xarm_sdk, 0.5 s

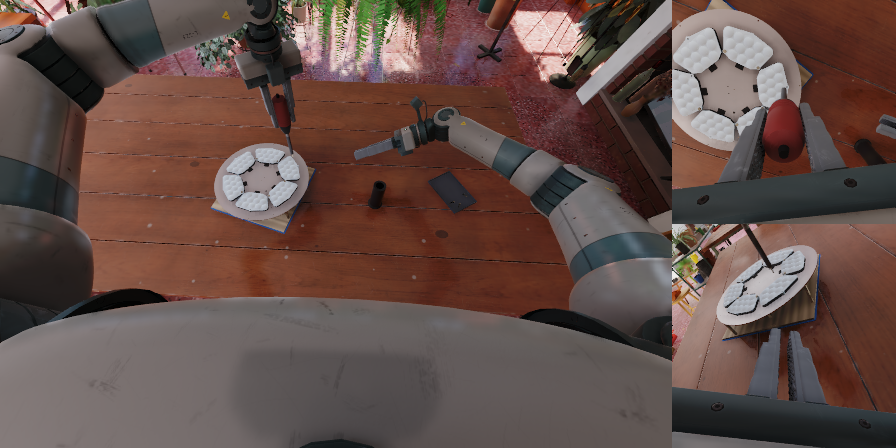R 648 -45 122, -10 91 -40, 80 -16 -57, 10. L 641 167 256, 1 0 -100, 49 -87 1, 36. Base. Camera 119 3 713, 43 2 -90, 5 -100 0
right.set_servo_cartesian([648.1, -45.0, 121.8, -125.2, -45.7, 33.0])
right.set_gripper_position(64)
left.set_servo_cartesian([640.7, 167.3, 255.9, 179.6, -0.3, 29.4])
left.set_gripper_position(242)
base.move(0.0, 0.0, 0.0)

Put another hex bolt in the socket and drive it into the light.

right.set_servo_cartesian([616.2, -143.2, 123.9, -129.1, -7.0, 14.3])
right.set_gripper_position(65)
left.set_servo_cartesian([599.8, 291.2, 248.5, 179.8, -0.1, 29.4])
left.set_gripper_position(1)
base.move(-0.1, 0.2, 0.0)
